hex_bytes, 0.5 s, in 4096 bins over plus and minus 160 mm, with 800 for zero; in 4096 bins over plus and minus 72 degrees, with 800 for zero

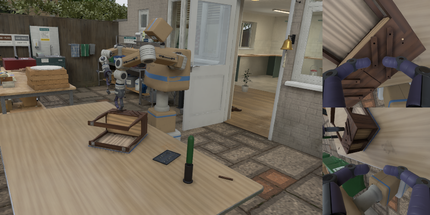R -395 373 1918, 32 70 -64, -31 71 63, 23, tips 0 -20 130, 0 20 131. L -269 474 1569, -7 100 6, -51 -9 85, 19, tips 0 18 130, 0 -17 130. Base. Camera 654, 1 28 96, 100 -4 0

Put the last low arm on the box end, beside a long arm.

800800800800800800D1980080080080080080080C81570E800800800D1C800810803800800800800800800
